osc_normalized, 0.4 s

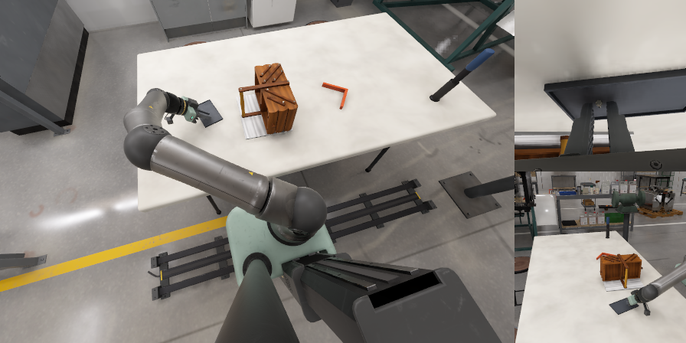R 607 203 21, 15 -65 -74, 97 23 0, 13. Base. Camera -11 134 662, 39 -11 -91, -28 -96 0

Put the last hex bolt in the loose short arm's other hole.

[0.001, 0.003, -0.010, 0.000, 0.000, 0.000, 0.76, 0.000, 0.000, 0.000]
